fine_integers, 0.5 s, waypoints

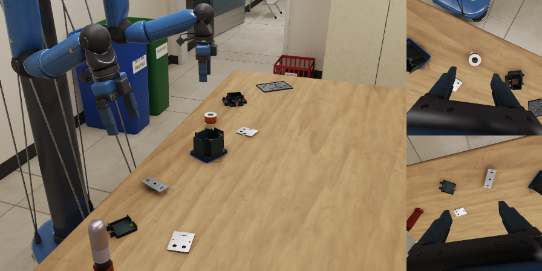R 386 -272 250, 24 0 -97, 0 100 0, 94. L 388 284 198, 1 1 -100, -22 98 0, 70. Base. Camera 981 -1131 737, -35 82 -46, 92 39 -2
38581,-27194,25027,-5,28967,67,9400,38817,28410,19777,-3476,31149,83,7000,0,0,0

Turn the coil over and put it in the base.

38474,-26874,17215,-7,28948,13,9400,38724,28688,11566,-3883,31098,30,7000,-24,-5,-1
